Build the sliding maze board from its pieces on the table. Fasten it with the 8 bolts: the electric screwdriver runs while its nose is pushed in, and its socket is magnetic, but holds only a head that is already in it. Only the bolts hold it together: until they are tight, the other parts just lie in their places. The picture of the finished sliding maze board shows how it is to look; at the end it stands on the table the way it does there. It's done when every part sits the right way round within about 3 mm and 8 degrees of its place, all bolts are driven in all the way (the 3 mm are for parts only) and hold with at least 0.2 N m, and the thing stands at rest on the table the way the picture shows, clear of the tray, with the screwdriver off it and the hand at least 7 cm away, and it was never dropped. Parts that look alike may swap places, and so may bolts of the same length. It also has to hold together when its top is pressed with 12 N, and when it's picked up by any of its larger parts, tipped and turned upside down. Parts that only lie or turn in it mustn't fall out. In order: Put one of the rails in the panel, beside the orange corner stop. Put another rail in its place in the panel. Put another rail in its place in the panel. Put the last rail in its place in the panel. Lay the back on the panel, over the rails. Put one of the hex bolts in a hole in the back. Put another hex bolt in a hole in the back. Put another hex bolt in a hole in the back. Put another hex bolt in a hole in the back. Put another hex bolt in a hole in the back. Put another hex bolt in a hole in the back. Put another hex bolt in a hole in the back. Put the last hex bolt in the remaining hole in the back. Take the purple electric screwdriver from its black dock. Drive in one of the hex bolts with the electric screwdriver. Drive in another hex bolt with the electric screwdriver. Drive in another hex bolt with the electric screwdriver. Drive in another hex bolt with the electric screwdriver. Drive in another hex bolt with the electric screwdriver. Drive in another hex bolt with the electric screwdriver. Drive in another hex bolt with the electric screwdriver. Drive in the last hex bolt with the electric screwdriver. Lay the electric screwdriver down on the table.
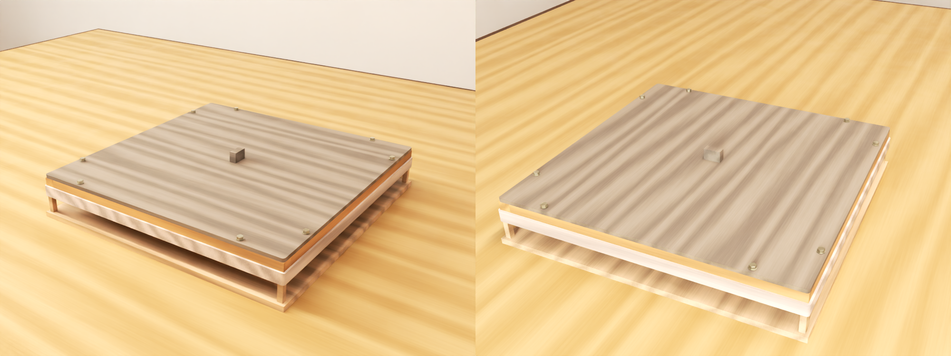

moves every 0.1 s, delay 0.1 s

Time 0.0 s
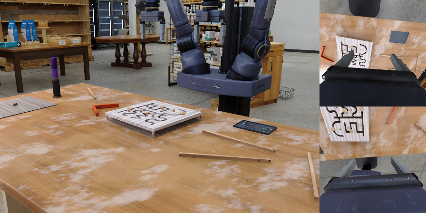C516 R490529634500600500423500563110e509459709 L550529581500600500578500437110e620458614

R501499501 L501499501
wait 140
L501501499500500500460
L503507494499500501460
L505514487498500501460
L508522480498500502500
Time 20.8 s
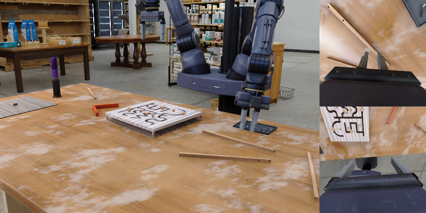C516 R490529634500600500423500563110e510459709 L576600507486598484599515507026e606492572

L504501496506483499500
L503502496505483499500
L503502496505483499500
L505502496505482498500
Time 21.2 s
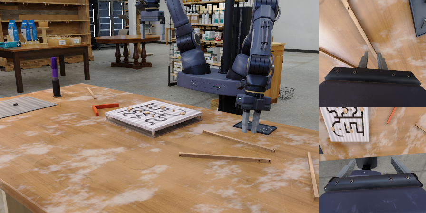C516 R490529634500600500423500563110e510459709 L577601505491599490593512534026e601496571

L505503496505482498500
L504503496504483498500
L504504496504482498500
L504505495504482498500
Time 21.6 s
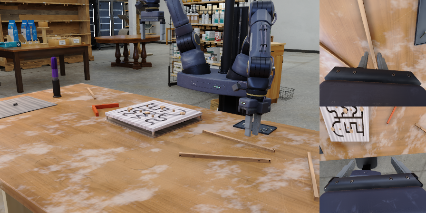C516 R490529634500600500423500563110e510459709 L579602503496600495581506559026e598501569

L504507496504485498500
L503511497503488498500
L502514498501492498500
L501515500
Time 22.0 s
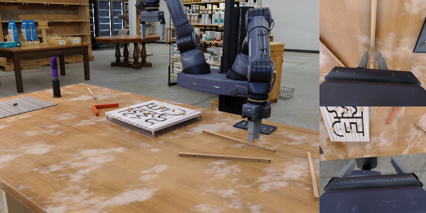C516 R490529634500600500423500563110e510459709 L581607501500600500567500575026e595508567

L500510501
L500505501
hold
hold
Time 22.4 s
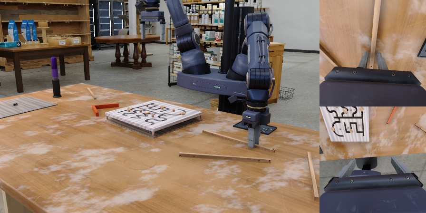C516 R490529634500600500423500563110e510459709 L581611501500600500566500575026e595510566

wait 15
L499498501500500500474
hold
hold
hold
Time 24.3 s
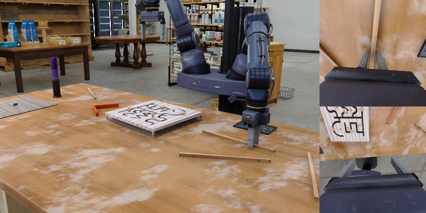C516 R490529634500600500423500563110e510459709 L580611501500600500566500575026e595510566

hold
hold
L500498501
L500489501
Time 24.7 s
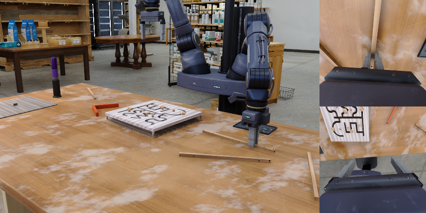C516 R490529634500600500423500563110e510459709 L580611501500600500566500575011e595510566

L499479503
L493471512502499499500
L487468521503497498500
L479471532505495496500
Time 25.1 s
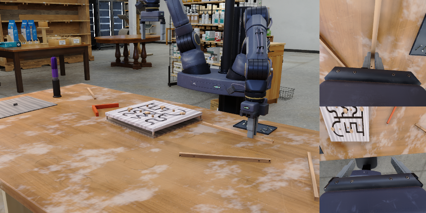C516 R490529634500600500423500563110e510459709 L577599505501600502564498577011e593501570

L474478541508493494500
L470485545510491492500
L469488546511490492500
L471490546512490493500
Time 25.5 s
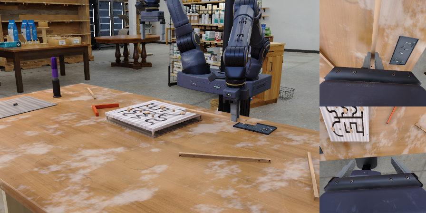C516 R490529634500600500423500563110e509459709 L564592524511598516553481583011e583495578

L472490547512489493500
L471491548513489493500
L471491546514489494500
L473490544514488495500
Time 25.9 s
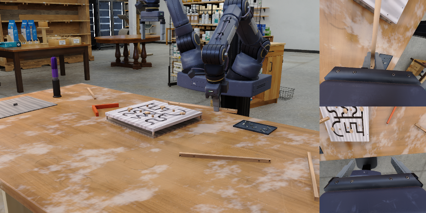C516 R490529634500600500423500563110e510459709 L552588544516592537535460584011e575496583

R500500501499499500460 L473490543514488495500
R495504503497495499460 L473489542514489496500
R489508505495491498460 L471489542515489497500
R486511505493488497500 L472489541515488497500
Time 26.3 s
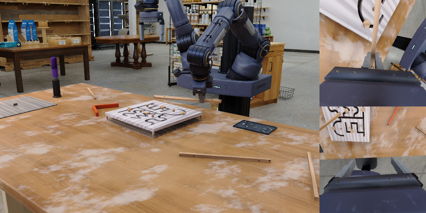C516 R487531635502600496418504557096e510459711 L539584563514580558518440578011e571498585

R486512505491486497460 L472489540515488498500
R486511505490486497460 L472489539515489499500
R487510504490486497460 L472489539515489499500
R487509504490486498473 L471489539515488499500
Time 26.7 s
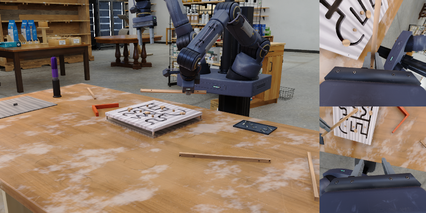C516 R481536636509598482408515537039e510459715 L527579580504565576503424565011e568500586

R488508504490486499500 L471490539515488500500
R489508503490485499500 L470489540515488501500
R489508502490485500500 L468488540515488502500
R490508502489486500500 L467488540514488503500
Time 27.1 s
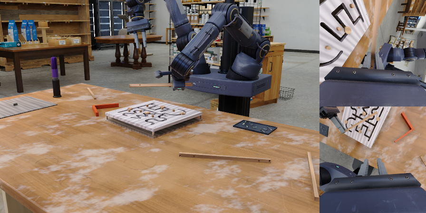C516 R475540637516594471403520514026e508460716 L513574597489546588493411545011e567501587

R491507502489487500500 L468488540514488503500
R490507502488487501500 L468487542514488504500
R490507501488487502500 L467486543514489504500
R490508502489487502500 L467486543513489504500
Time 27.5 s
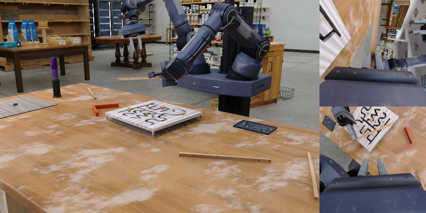C516 R470543638522588458402520491026e506461716 L498569615472525593492403524011e565500588

R489508502488487502500 L467486542512489505500
R488508503488487502500 L470488538510490505500
R488508503488488503500 L474490535509492505500
R487509503487488504500 L477492530507494504500
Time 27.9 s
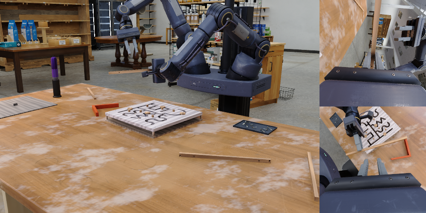C516 R464547639528581448406513469026e501463715 L484564633458508590496400506011e561502591

R487509504487488504500 L481493525505495503500e490505508
R487509504488490504500 L485494519504496502500
R487508504490492503500 L489496514503497502500
R493505503494495502500 L495497507
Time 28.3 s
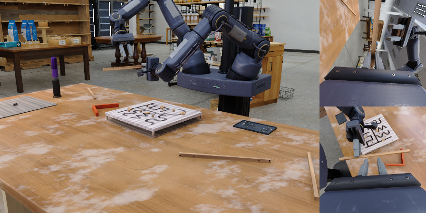C516 R458552641533572439411502454026e493467715 L476562641453500588499400500011e558504593

hold
R502499500
L501499500
hold
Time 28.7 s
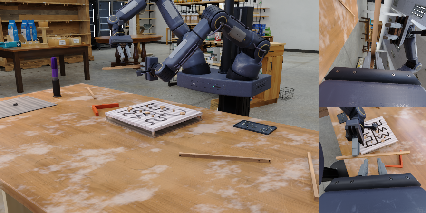C516 R457552641533571438412500452026e492468715 L476561642452500588499400499011e558504594

hold
hold
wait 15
R502501500500503496500
R502504500499508490500
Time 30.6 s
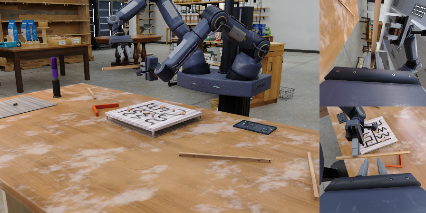C516 R458552641534570438411502454026e492468715 L476561642452500588499400500011e558504594

R501505501498511486500
R501504501499511485500
R501503500499510485500
R501502500499510485500
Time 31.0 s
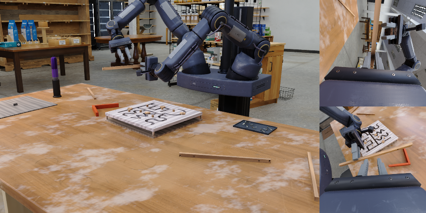C516 R457555641538561431408522469026e488471715 L476561642452500588499400500011e558504594

R502502500499510484500
R502502499499509484500
R502502500499508484500
R502502500500508484500
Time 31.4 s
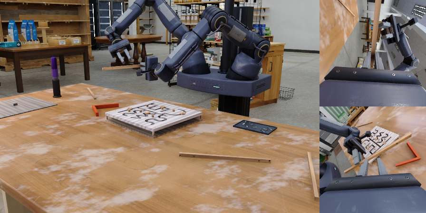C516 R457556641542550424412544481026e484474715 L476561642452500588499400500011e558504594

R502502500500508484500
R502501500500508484500
R502501500500507483500
R502502500500506483500
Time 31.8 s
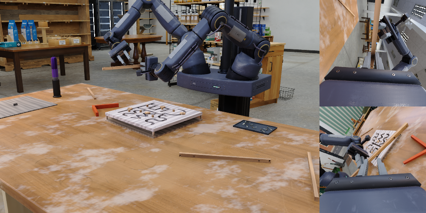C516 R458557641544540419425565491026e480478715 L476561642452500588499400500011e558504594

R502502500500506483500
R502502500500506482500
R502501500500505482500
R502501500500504483500
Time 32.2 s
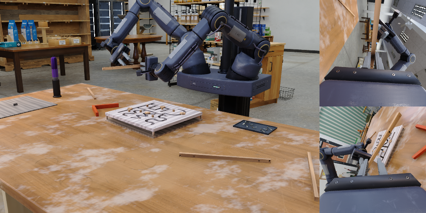C516 R458558641546528416445583497026e476483715 L476561642452500588499400500011e558504594

R502502499500504482500
R502502499501504482500
R502502499501503482500
R503502498500502482500
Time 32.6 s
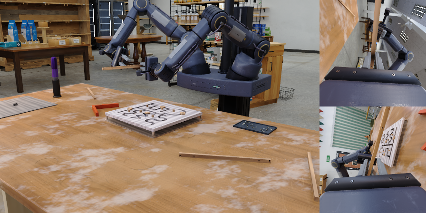C516 R458559640547516413469595501026e472488715 L476561642452500588499400500011e558504594

R503503498500502481500
R503503497501502482500
R505502495501501486500
R507502492500500490500
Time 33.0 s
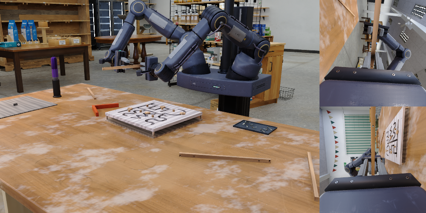C516 R459561639547504412495600502026e468493714 L476561642452500588499400500011e558504594

R509502488500500494500
R510501486
R507500490
hold
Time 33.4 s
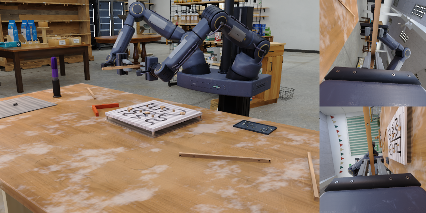C516 R462562634548502412501600502026e467495712 L476561642452500588499400500011e558504594

hold
R502499500500500501474
R502499500
hold
hold
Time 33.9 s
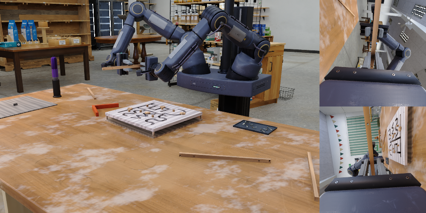C516 R462562634548502412500600502012e467495712 L476562642452500588499400500011e558504594

R501500501500500500500
hold
L502498500500500501515
hold
hold
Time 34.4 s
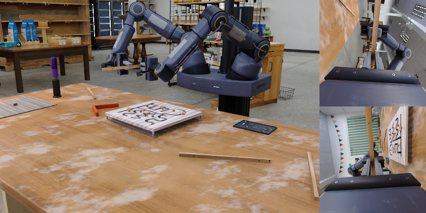C516 R462562634548501412500600502011e467495712 L476562642452501588499400500011e558504594

hold
hold
L501500500
L502500498
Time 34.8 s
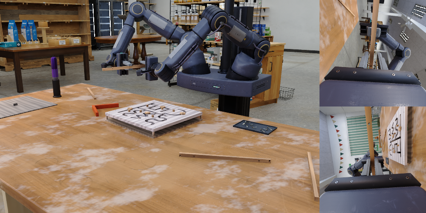C516 R462562634548502412500600502011e467495712 L476561642452500588499400500026e558504594

L506499490
L510499482
L514501474499499501500
R502501497501500501500 L515504471497499504500
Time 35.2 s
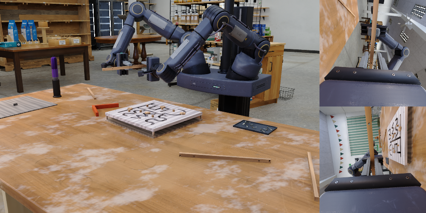C516 R462562634548502412500600502011e467495712 L479562635452500588500400500026e561504590

R503505490506499503500 L515506470493498508500
R503509483511498506500 L512506472489496511500
R503511481514497508500 L510505475487496512500
R504512482515496509500 L509505478487496512500e508495495
